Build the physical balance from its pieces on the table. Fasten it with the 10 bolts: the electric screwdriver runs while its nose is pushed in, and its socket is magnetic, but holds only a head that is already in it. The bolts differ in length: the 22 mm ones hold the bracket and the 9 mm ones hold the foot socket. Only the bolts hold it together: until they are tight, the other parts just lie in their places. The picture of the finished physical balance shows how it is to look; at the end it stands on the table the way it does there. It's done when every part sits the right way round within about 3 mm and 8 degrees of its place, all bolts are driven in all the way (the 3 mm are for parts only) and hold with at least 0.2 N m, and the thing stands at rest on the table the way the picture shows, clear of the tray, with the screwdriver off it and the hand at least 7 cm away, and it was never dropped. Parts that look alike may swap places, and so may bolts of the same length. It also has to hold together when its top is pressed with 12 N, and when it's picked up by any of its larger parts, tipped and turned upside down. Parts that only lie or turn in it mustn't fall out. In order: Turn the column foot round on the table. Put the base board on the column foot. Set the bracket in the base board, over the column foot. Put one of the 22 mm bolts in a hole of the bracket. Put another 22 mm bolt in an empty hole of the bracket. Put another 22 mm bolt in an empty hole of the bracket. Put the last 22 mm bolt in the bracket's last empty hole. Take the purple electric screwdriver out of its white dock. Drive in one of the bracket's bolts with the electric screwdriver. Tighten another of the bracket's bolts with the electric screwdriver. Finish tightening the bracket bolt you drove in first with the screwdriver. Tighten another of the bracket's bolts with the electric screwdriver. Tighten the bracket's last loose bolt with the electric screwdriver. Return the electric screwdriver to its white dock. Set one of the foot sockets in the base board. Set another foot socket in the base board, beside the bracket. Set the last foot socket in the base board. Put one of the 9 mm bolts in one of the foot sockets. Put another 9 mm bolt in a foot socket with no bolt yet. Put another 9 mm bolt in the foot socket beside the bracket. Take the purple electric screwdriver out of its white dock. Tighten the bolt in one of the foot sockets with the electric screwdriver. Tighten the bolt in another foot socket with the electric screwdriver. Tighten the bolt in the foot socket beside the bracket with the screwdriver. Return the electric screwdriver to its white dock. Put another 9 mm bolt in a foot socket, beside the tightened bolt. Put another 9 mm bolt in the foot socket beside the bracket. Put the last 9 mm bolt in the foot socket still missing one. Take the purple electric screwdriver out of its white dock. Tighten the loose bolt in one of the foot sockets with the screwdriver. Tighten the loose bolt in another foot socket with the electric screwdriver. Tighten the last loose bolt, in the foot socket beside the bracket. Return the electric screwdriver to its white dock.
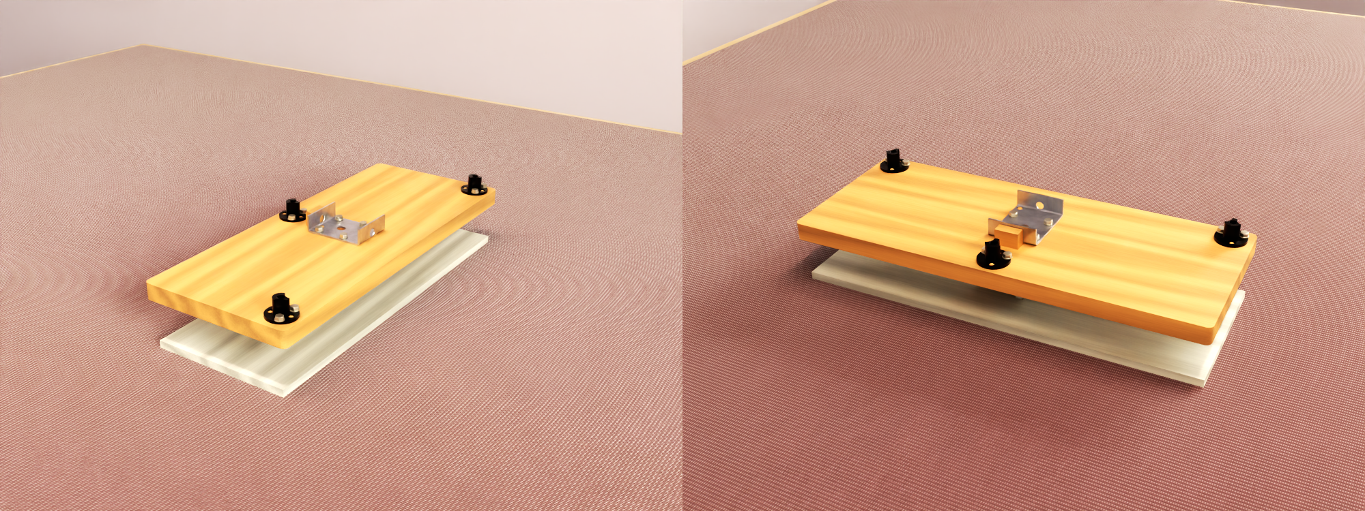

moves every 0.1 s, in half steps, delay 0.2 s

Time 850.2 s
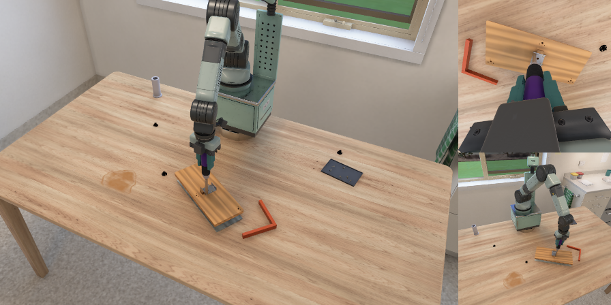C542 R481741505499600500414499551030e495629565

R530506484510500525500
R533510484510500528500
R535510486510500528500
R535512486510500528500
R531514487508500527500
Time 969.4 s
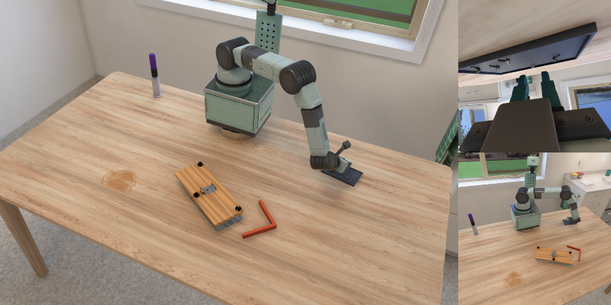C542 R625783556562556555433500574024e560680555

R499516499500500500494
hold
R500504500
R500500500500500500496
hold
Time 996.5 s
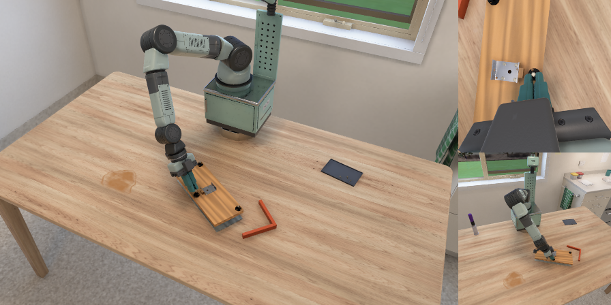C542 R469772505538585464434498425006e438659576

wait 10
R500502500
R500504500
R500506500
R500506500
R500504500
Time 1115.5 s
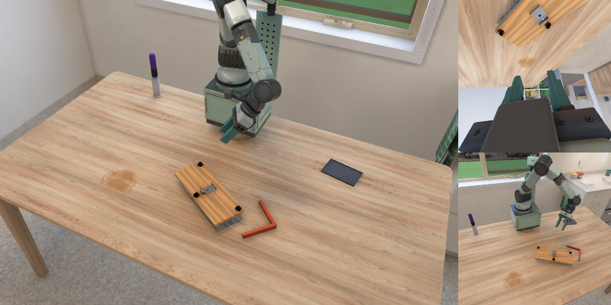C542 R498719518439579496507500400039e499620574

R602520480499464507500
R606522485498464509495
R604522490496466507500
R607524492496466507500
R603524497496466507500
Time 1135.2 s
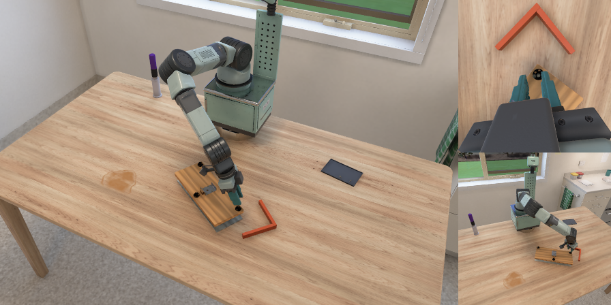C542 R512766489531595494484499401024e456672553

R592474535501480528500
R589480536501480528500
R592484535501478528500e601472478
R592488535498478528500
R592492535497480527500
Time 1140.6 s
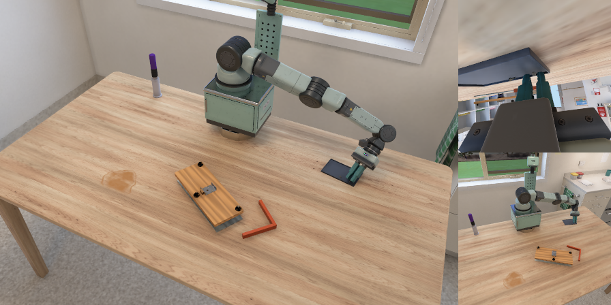C542 R624786534442564450566500425011e587719590

hold
hold
hold
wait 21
R500498500
R500484500
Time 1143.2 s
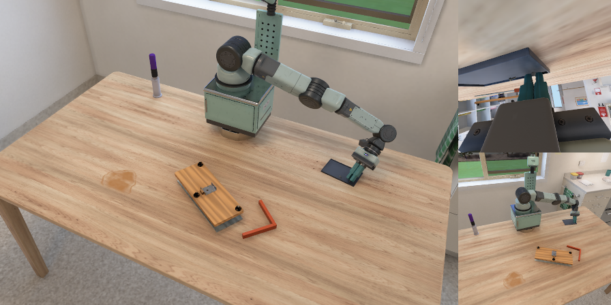C542 R624786534442564450565500424006e587719590

R497466497
R484452494503502497500e486404438
R468444490504504496500
R450442484507506493500
R428446481509510490500
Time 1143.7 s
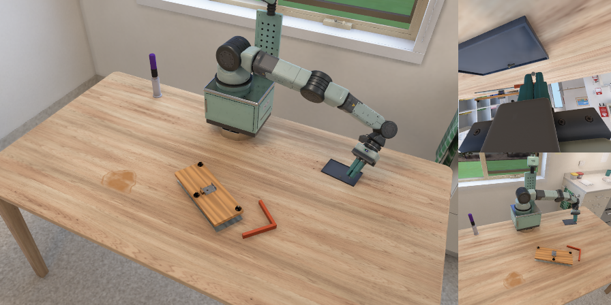C542 R622779533443565451565500424006e586707583

R410452474512512487500
R403460476513514485500
R401466478513516482500
R401472478513516482500e398426440
R397476476513516482500
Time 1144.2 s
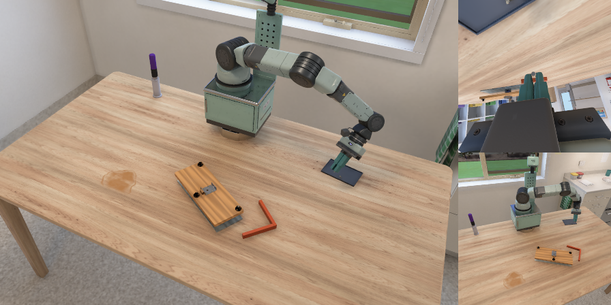C542 R601767528446575462558500418006e569677563

R400480479513516482500
R397480479513518480500
R400484482512516478500
R397484482512516478500
R397486485512518478500e379458487
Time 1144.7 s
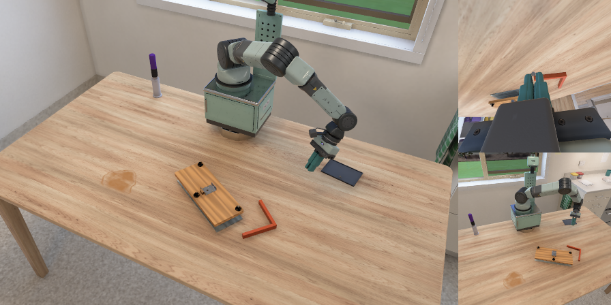C542 R575761522456587478545500411006e542659551

R396488483512520475500
R399490486510518474500
R397492485510518474500
R399494483509520476500
R396496483509520473500
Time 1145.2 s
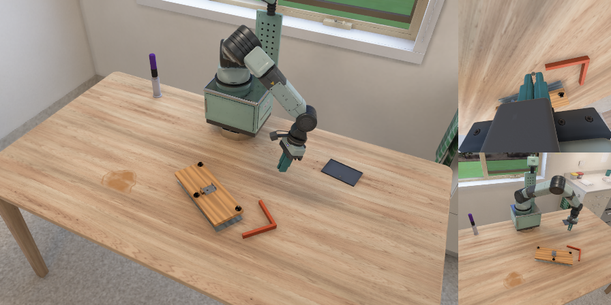C542 R548758518474596492531501405006e511648548

R399498486507520471500e375498527
R399500483506520473500
R400502482504520471500
R400506479504520471500
R400508479503520473500
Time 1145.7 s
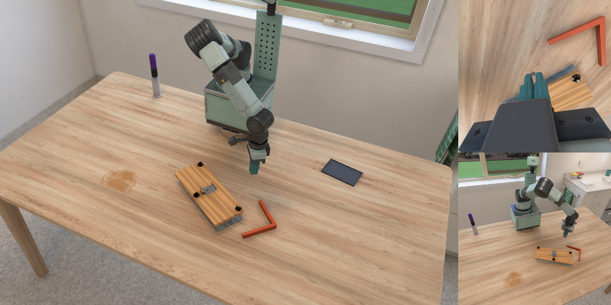C542 R521757514498600502513502401006e480645554

R397510479500520473500e387548546
R399510481500518473500
R396514481500518473500
R399518481499518475500
R406524482497518476500
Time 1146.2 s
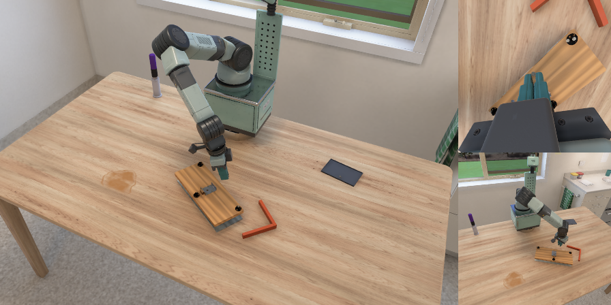C542 R495759508524597502496502400006e450655565

R403530482497518476500
R420536487496514480500
R442542493497510486500
R467540494
R486532498500502497500
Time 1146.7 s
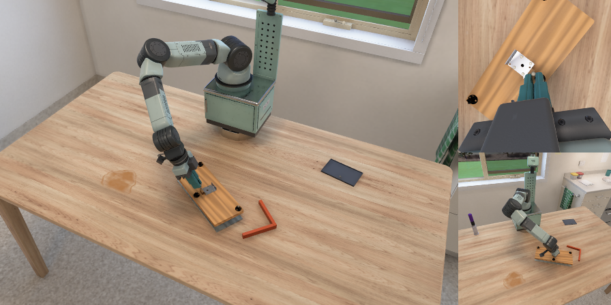C542 R472767504542590495482503402006e432673577

R499520499
R500512500
hold
hold
hold
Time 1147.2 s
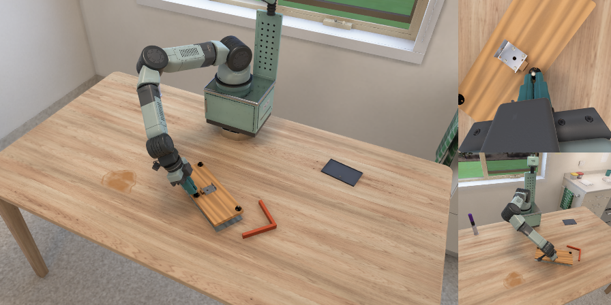C542 R469773503545589494481503402006e430680577

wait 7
R500502500
R500504500
R500506500
R500508500
hold
R500498500
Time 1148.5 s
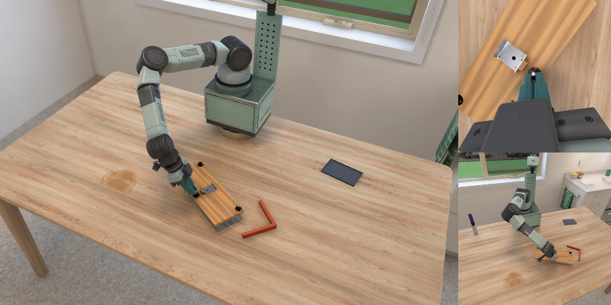C542 R469773503544589494481503402006e430681577

hold
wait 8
R500498500
hold
R500498500
hold
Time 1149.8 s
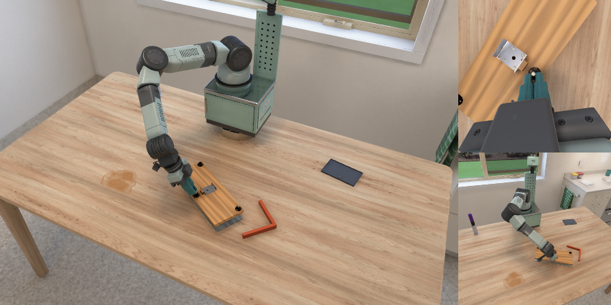C542 R469773503544589494481503402006e430681577

R500502500
R500504500
R499506501
R500506500
hold
hold
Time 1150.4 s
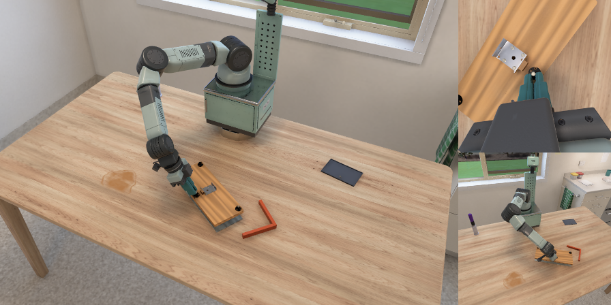C542 R468774503544589494481503402006e430681577

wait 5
R500500500500500500518
hold
hold
hold
hold
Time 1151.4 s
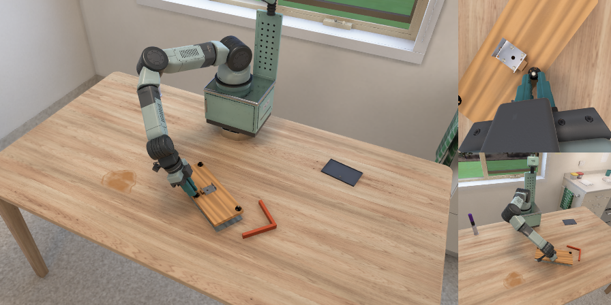C542 R469774503544589494481503402020e430681577

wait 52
R501494501
R501478501
R511462502500508503500
R534454507503524508500
R560458514505540513500
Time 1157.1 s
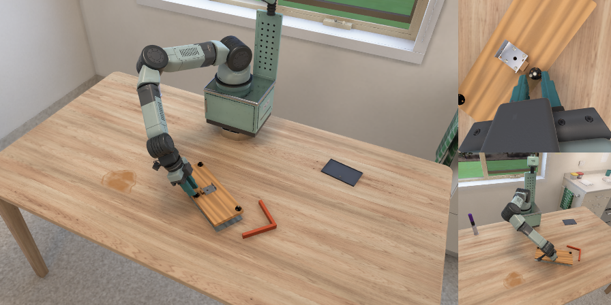C542 R469771504544589493480503402024e430680577

R580462519506552517500
R589470521509560519500
R592476521512564519500
R593480520516568518500
R587482520519570515500
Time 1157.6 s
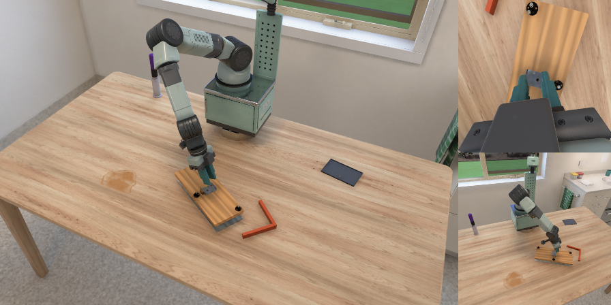C542 R487762508526595484442502419024e445653573

R584484520519568515500
R583488522519568512500
R584492520522568509500
R582494520524568506500
R583494519524568503500
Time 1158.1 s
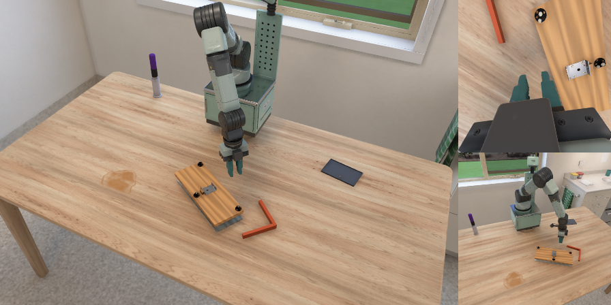C542 R509758514505599490405502468024e485633562

R580496519524566500500e549512482
R580498519524566497500
R577500519522566493500
R580502516522568490500
R579502515521566489500
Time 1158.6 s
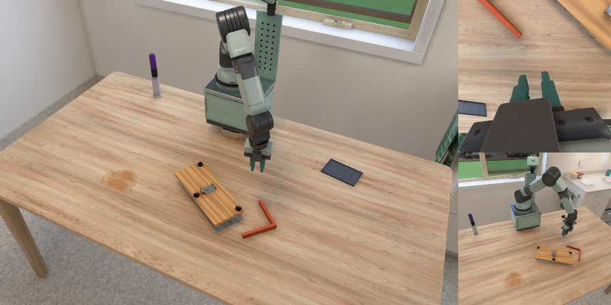C542 R530757519504599510404501529024e503634558

R580504516518566486500
R579504518518566484500
R581506518515566481500
R584506517513566480500
R584508517510566480500
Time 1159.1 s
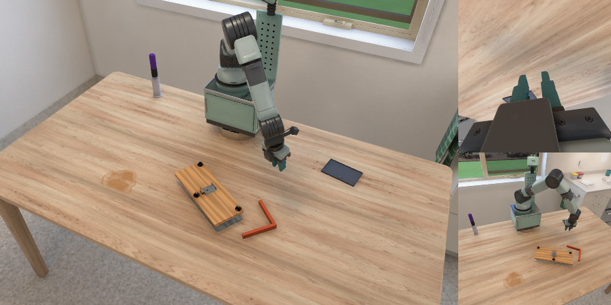C542 R551758523525595519438501579024e508638555

R587510517507566477500
R589514519505566477500
R590516520500566476500
R593518520497566476500
R593522523496566478500e452604443
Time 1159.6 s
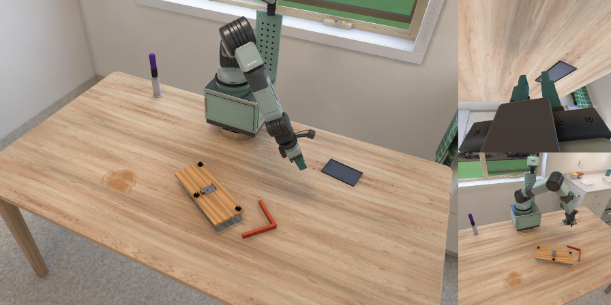C542 R574761528550587503494500600024e507642552

R595524524493566478500
R596524523490564478500
R597528524489562479500e559650456
R595534527486558482500
R585540526484552485500
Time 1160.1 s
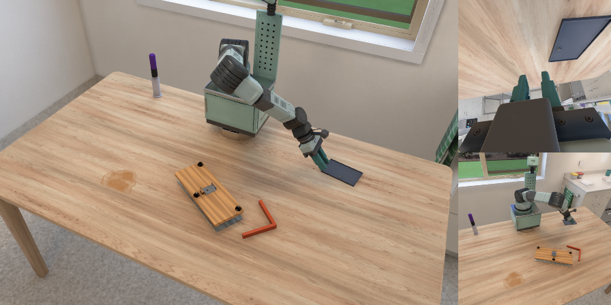C542 R598767534557575467551499586024e501669539

R573550526487544488500
R556554519490532491500
R533552511491518495500
R514540505494508497500
R506520503
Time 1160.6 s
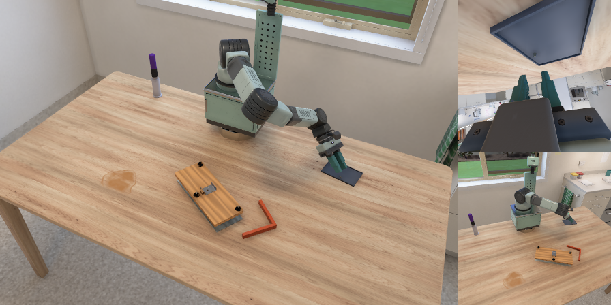C542 R617779540546565440579499561024e527699538

hold
R500500500500500500500
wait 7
R500500500500500500486
hold
hold
hold
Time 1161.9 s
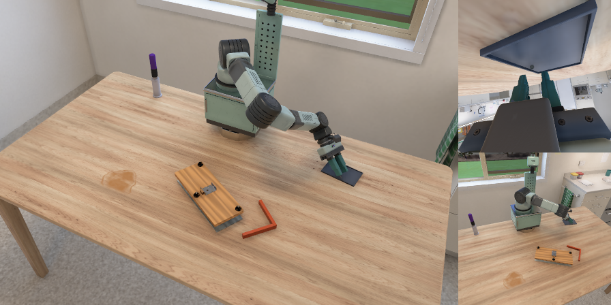C542 R618783540545564438581500559022e531705539

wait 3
R501506499
R501514499
R501516499
R500514500
R500508500
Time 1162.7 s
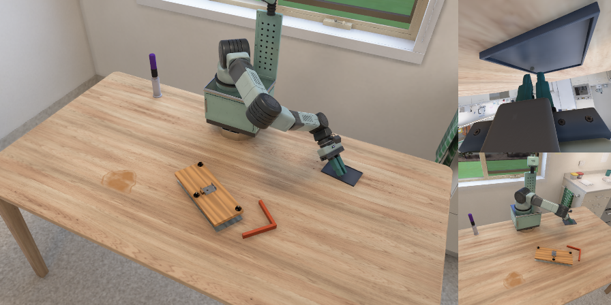C542 R618785540545564438581500559010e531706539

hold
hold
hold
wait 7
R500502500500500500497
hold
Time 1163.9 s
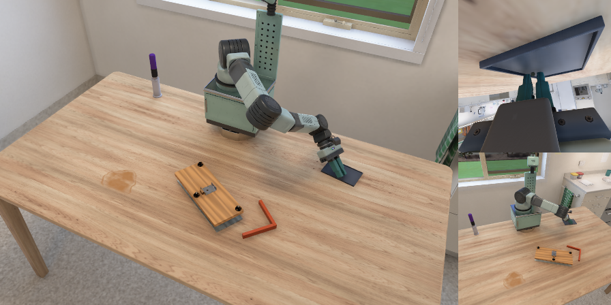C542 R618786540545564438581500559010e532707539

R500500500500500500497
R500500500500500500497
hold
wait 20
R500494500
R500480500
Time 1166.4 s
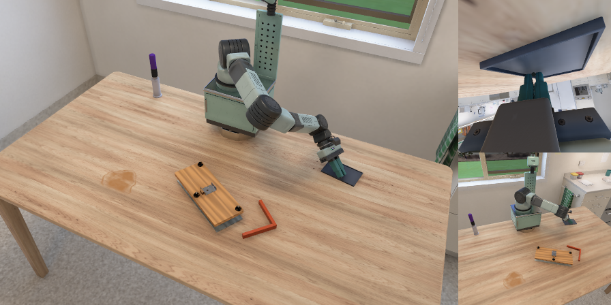C542 R618787540545564438581500559006e532707540

R493462496503500500500
R476444491508498500500
R454436485514494497500
R434440478520492493500
R418448474525490493500
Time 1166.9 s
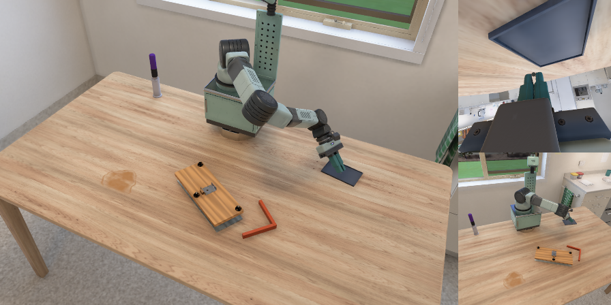C542 R615778539546566441580497560006e528701538

R411458476528488496500
R407464477528486496500
R403470479530484497500
R400474482528482499500
R399478486528482502500
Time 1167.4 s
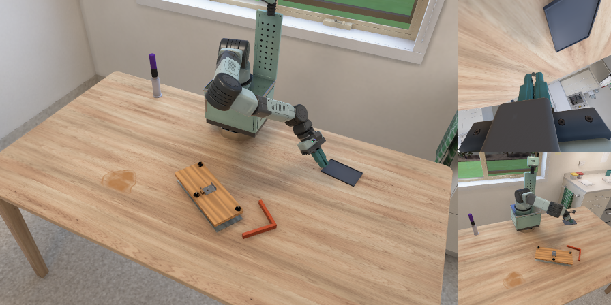C542 R593766533555575462573479565006e496684536

R396482489530480503500
R398484490529480504500
R400482490526480504500e596348561
R398480490524478506500
R392482496525474512500
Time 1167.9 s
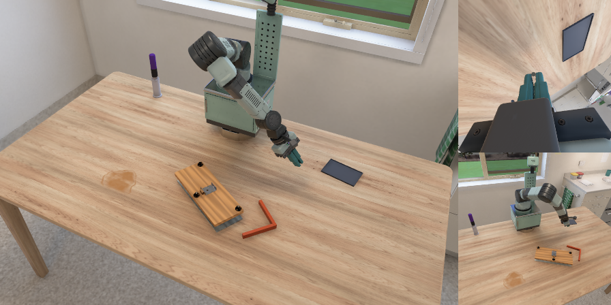C542 R567761530557582491563464569006e483653549

R394488501522474515500e549468518
R390492505522472517500
R394496509519470520500
R394496512517470523500
R393498513514468526500
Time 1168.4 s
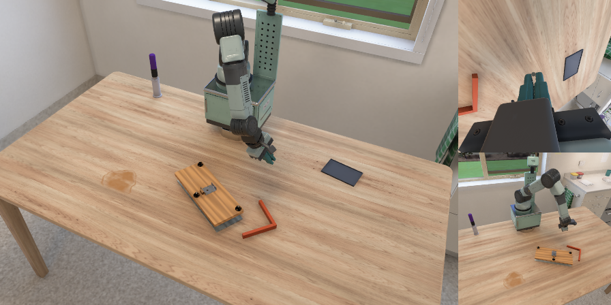C542 R539757530547586520551455574006e500636557

R392502515511468529500
R392506520506466532500
R395508523502466534500
R394508525497466538500
R394512525492466541500
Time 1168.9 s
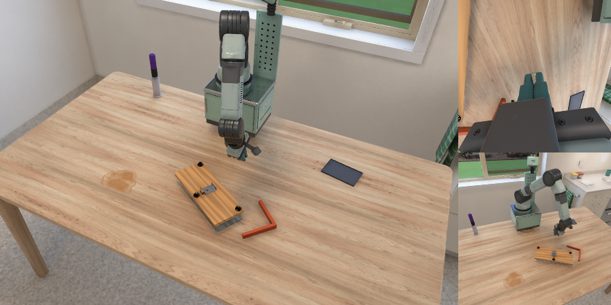C542 R512757535518591537540459582006e504635557

R398516526485468543500
R399524527481470545500
R408530527476474544500
R420538522475478537500
R447542514480484525500
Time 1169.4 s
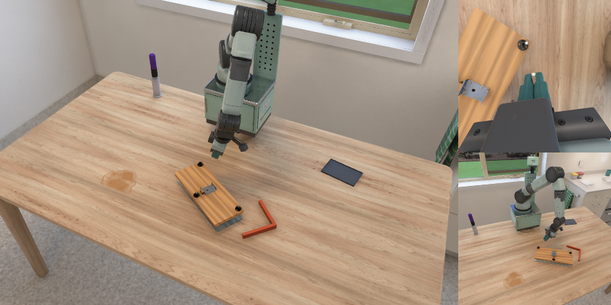C542 R485762542474593526527481594006e515634559

R468542506488490516500
R486536501
R496526499497498503500
R499514499
R500504500
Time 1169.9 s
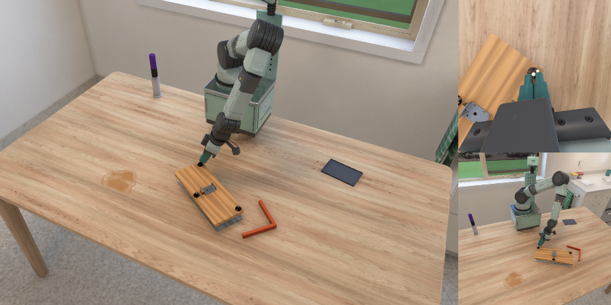C542 R475771545458590512520496598006e529644554

hold
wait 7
R499502499
hold
R499504499
R500504500
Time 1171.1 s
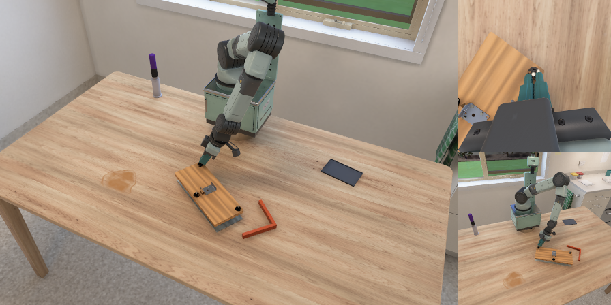C542 R475773545457590511520497598006e530646553

R500506500
R500500500
hold
hold
hold
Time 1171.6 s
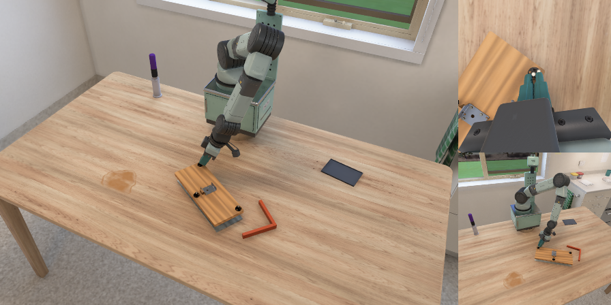C542 R475773545458590511520497598006e530646553

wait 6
R500498500
R500496500
hold
hold
R499502501
R499504501
R500506500
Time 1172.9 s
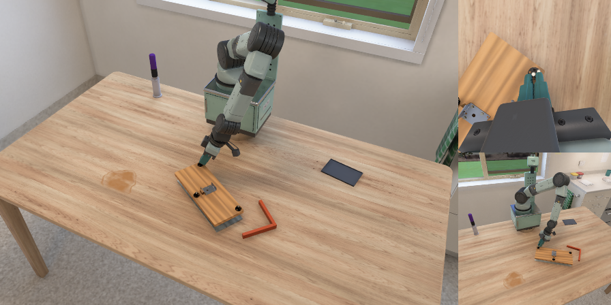C542 R475773545458590511519497598006e530646553

R500506500
R500504500
hold
hold
hold
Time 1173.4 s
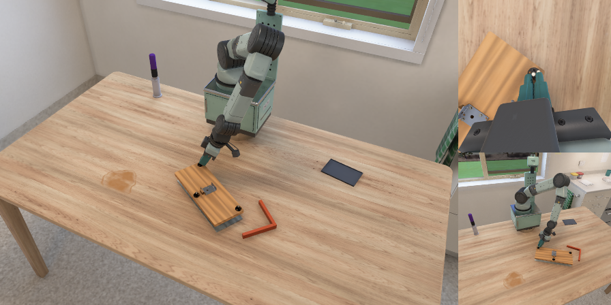C542 R475774545458590511520497598006e530647553

hold
hold
hold
R500500500500500500518
hold
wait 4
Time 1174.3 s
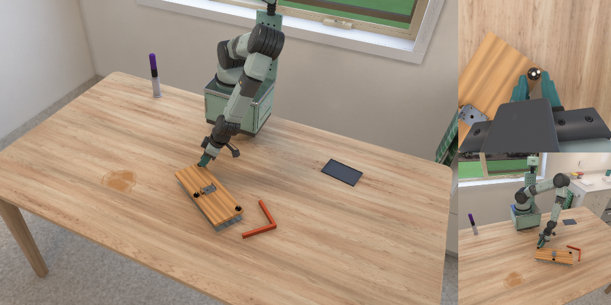C542 R475774545458590511520497598024e530647553

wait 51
R500486500
R500468500
R492444500500498500500
R480424504499498499505
R464416510498496496500
R447420517500494492508
R434428521498494490500
